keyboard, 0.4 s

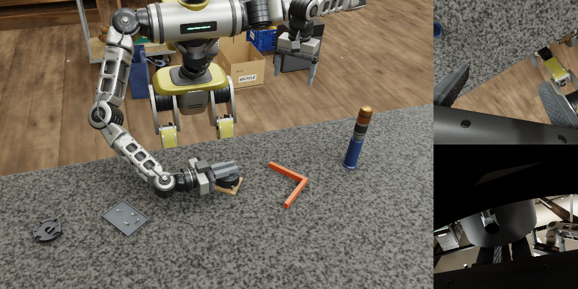R 52 776 827, 93 0 36, -36 0 93, 13. L 238 573 1019, 0 100 0, -86 0 51, 96. Base. Camera 842, 0 64 77, 100 -1 0

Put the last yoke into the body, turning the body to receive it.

R> f3 s1 q2 x13
